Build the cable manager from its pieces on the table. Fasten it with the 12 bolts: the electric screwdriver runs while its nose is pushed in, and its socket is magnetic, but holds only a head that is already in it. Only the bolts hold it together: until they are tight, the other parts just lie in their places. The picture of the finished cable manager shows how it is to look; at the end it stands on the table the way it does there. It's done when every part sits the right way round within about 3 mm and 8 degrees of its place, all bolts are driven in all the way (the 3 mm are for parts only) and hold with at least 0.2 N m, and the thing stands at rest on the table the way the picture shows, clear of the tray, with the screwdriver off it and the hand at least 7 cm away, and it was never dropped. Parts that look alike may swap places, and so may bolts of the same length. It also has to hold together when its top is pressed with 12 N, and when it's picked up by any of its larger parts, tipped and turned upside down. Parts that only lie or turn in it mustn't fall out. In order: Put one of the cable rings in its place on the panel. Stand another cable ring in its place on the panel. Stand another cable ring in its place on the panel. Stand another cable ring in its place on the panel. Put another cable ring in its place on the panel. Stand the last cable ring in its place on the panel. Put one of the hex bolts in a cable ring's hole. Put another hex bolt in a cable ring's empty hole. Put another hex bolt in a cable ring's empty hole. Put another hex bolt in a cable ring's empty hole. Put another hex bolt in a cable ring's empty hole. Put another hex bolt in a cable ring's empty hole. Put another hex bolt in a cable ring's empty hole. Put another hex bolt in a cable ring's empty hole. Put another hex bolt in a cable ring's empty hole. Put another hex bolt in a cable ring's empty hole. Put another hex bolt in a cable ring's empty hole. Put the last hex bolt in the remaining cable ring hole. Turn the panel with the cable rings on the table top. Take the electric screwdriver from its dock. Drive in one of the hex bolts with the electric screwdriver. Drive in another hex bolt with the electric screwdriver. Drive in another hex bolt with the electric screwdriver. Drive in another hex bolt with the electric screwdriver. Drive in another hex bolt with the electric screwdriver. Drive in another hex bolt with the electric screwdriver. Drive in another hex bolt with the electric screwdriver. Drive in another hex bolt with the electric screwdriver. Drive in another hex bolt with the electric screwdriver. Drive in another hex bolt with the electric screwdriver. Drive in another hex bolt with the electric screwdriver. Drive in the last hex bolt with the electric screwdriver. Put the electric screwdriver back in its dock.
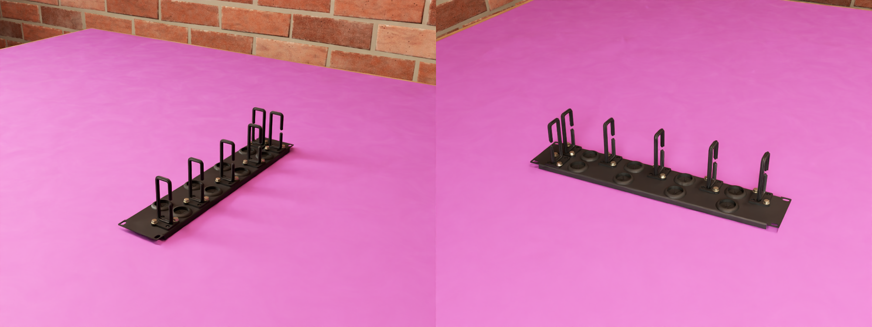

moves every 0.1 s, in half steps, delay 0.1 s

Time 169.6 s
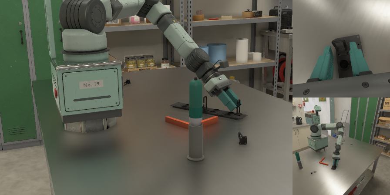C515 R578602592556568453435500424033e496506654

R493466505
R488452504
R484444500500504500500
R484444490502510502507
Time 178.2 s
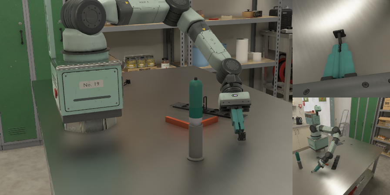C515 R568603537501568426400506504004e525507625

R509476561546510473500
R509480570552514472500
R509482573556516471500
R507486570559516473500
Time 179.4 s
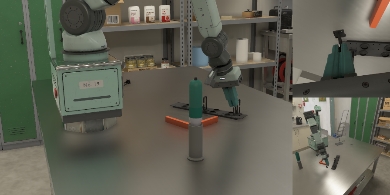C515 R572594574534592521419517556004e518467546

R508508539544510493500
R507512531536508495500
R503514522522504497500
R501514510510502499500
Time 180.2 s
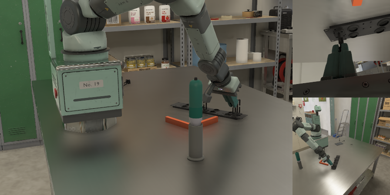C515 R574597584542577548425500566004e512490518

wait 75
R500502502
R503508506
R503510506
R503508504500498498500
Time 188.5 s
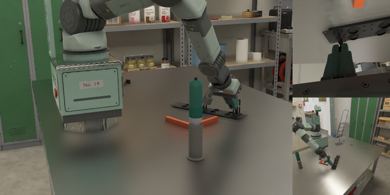C515 R575599585542577548425500566004e513492518

R502502502
hold
R500502498
hold
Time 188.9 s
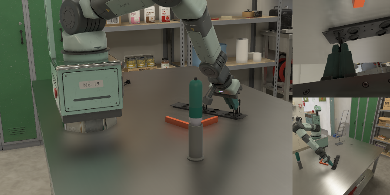C515 R575599586542577548425500566004e513492519

R500502498
hold
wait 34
R500504498500500500515
R500504498500500500511
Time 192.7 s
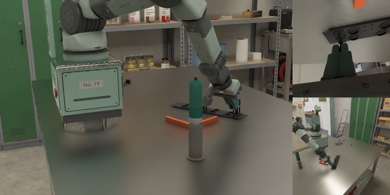C515 R575599586542577548425500566004e513493518

hold
hold
hold
hold
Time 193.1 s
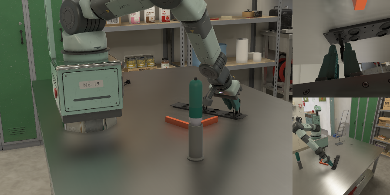C515 R575600585542577548425500566015e513493518

hold
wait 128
R500496498
R499490496
R495478497
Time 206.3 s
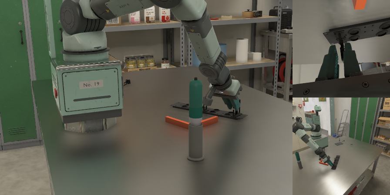C515 R575599585542577548425500566015e513492518

R490466500
R483458509
R473460522500500500535
R462468540500498500500
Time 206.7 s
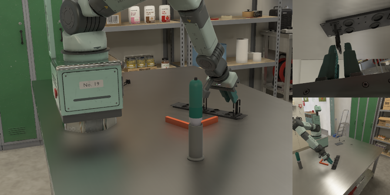C515 R571591587543577548425500566015e510484519

R450480556e502482512
R444490571500498502500
R441498580e524506525
R440502584500496500500
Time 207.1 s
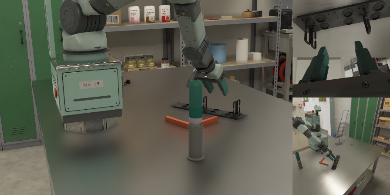C515 R559588601541577549424500565050e513482523

R442504582500496500500
R442504582e539520541
R440502584500498502500e542524548
R442500588498496502500
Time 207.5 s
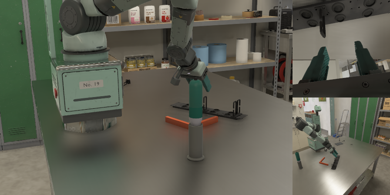C515 R547589619540577549423500563050e521487531

R449500589e545522570
R453500588500498500500
R451500592500496500500
R452500594e538524593
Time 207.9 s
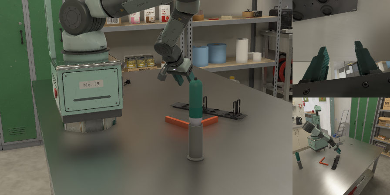C515 R536589638538578550421500561050e530491549

R452502594500498502500
R447500593500498502500e525526601
R446498585500498500500
R439498580500496500500e513524597
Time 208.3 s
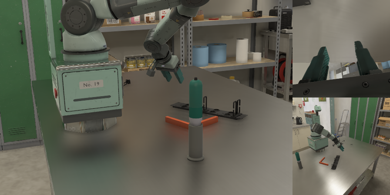C515 R526589656537578550420499560050e535495565

R434502573
R430504573500498500500e499528601
R427502576500498502500
R429502578500496502500e485526603
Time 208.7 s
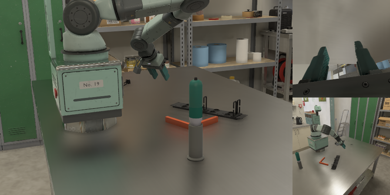C515 R509589674536579551419499559050e536502593

R431502579
R431502581500498500500e473526601
R433502579500498500500
R435502579500496500500e463520589
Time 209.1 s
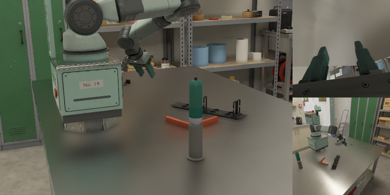C515 R497590689534579551418499557050e532506609

R434500583
R435500579500498502500e453518580
R435498579500496502500
R441500576e450516568
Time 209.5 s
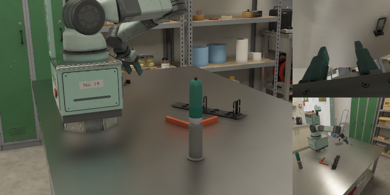C515 R482590706533579552417498556050e523510628

R441502580
R449510575500498500500e446522559
R460518567
R474526553
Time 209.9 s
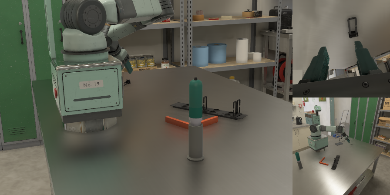C515 R471591722532579552416498554050e511513642

R485528537500498500500
R495524521
R500518510e498520500
R503510504
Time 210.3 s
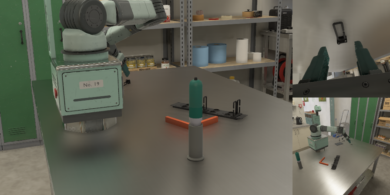C515 R468597730531579552416498554050e504518648

hold
hold
hold
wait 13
R500506502
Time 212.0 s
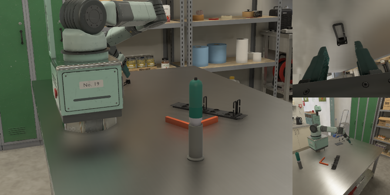C515 R468598730531579552416498554050e505519648

R501514504
R503524506
R505534509
R506540511500498500500
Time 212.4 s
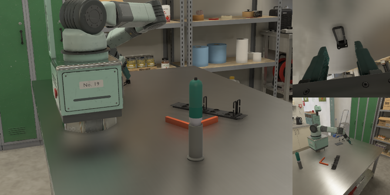C515 R469602731531579552416498554050e503522649

R506536511
R505524507
R503514504
R500506502
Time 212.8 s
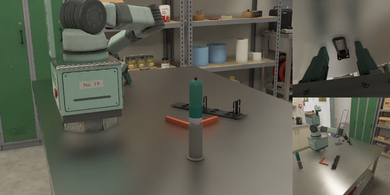C515 R470608733531579552415498553050e502525650

hold
R500500500500500500460
R500500500500500500460
R500500500500500500460
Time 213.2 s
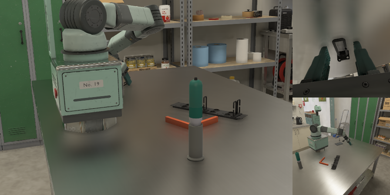C515 R470608733531579552415498553031e502525650

R500500500502500502468
hold
R500500500500500500500
hold
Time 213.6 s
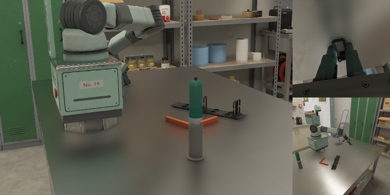C515 R470608733531579553415497553020e502525649

hold
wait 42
Re488468512
R498502500e472434527
Re458422533
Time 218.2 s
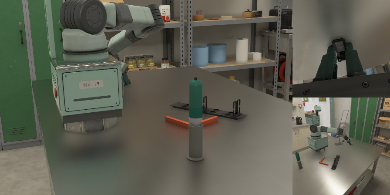C515 R470608733531579553415498553020e499519652

Re450424530
Re444430529
Re439436527
Re435444524
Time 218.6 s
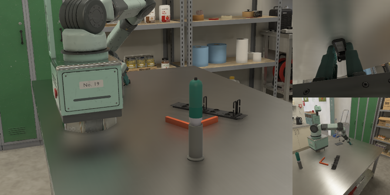C515 R470608733531579553415498553020e491507657

Re431450523
R500502498e424454520
Re424462518
Re423470516
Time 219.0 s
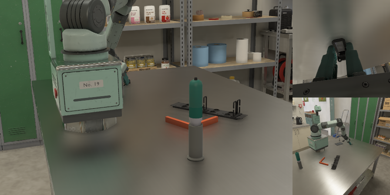C515 R470608733531579553415498553020e476495662

Re423478512
Re425484509
Re424488507
Re428494505
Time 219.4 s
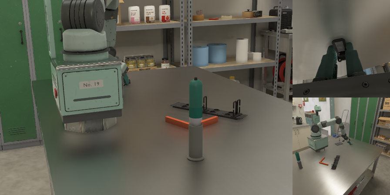C515 R470608733531579553415498553020e456490665

R500500500e432498504
Re438502501
R500496498e453500499
R499492496
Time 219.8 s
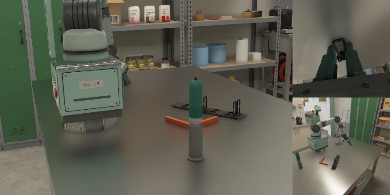C515 R470608733531579553415498553020e444489665

R506486489495498497500
R515482478491496493500
R524480460484492488500
R533482440476490485500
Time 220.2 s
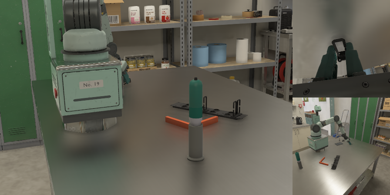C515 R472605729532581550414503551020e440485664

R541486423469486482500
R551488409464484479500
R557490406462482479500
R555492409461482482500
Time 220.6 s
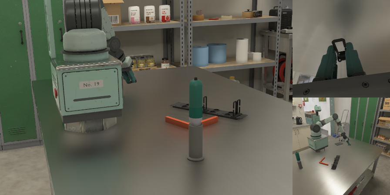C515 R481602712539585535411525538020e433480661

R552494405459482482500
R552494405459482482500
R552494405457480484500
R551496411457480486500
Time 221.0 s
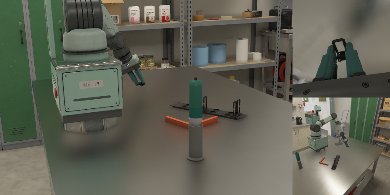C515 R491601695546587517411543518020e428481660

R551494411458482488500
R551492411458482488500
R552492413458482490500
R551492411456482492500
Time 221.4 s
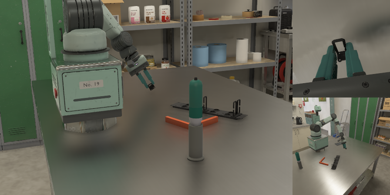C515 R504599673553585495416552486020e425486661

R551492411456482492500
R552490413457484494500
R552492413455484497500
R552494413455484497500
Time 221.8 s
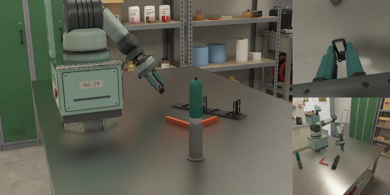C515 R515597654559577476422547459020e427492664

R548498418455486497500
R549498422455488499500
R549498424456488501500e516564514
R551498423456488501500
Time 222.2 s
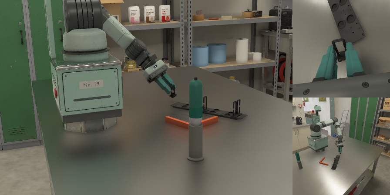C515 R526597636563565458428530438020e430504667

R547502426458488502500
R540506431462490504500
R532510443470494503500
R524514458478496501500
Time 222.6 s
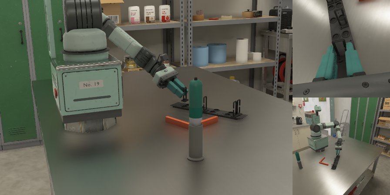C515 R535597622565554447432510427020e434514668

R515514476486498502500
R506512489
hold
hold
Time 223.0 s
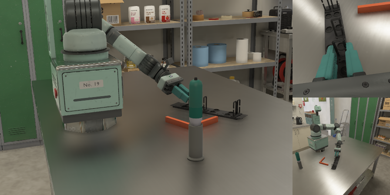C515 R538600616566548442433501426020e438522668

hold
hold
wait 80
R500504500
R500508502
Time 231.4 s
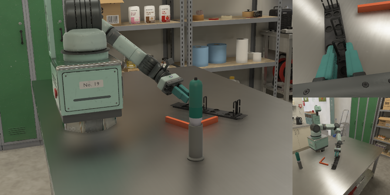C515 R538600616566548442433501426020e438522668

R502510502
R502508502
hold
R500504500
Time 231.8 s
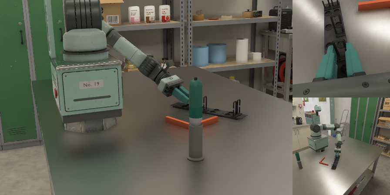C515 R539602617566548442433501426020e438524668

hold
R498504500
hold
hold
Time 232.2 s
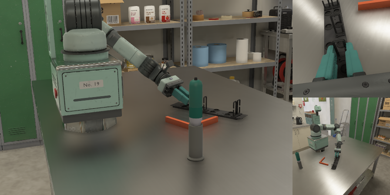C515 R538602617566548442433501426020e437524668

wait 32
R498504500502500502514
R498504500502500502512
hold
R500500500500500500500
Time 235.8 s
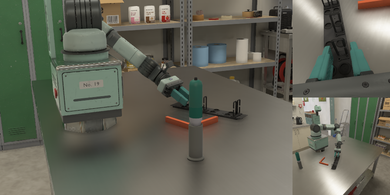C515 R538603617566549442433502425034e438524668

hold
hold
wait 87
R498496500
R492490503
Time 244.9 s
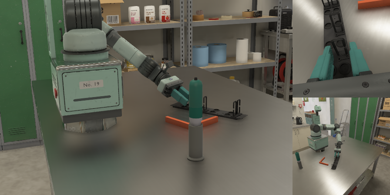C515 R538603617566548442433502425032e438524668

R483484511502500502500
R471480521507502503517
R454478531511504504500
R439480540513504504500
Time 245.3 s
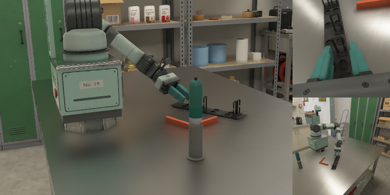C515 R535600619565550443433503426032e435519668

R424486548515504506500
R417492553518506509500e451436483
R416492557518508509500
R414490562520508509500
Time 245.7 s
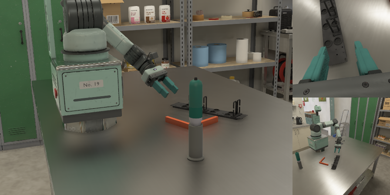C515 R519596629561560447430508429049e425505666

R416492561520508509500
R414494560518508509500
R414494560518508509500
R412492560518508511500
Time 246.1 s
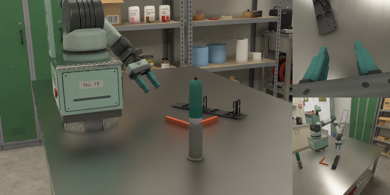C515 R498594644552572454425513435049e415489659

R413494556518508511500
R409496554520508511500
R411494554518510511500
R413492556518510511500e478470475
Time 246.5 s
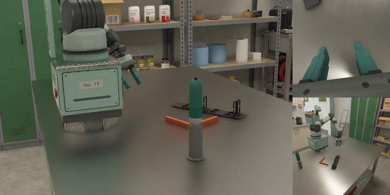C515 R479593656544581462420516441049e410479653

R414492558518510511500
R412492560518510511500
R412494560516510512500
R413496556516510512500
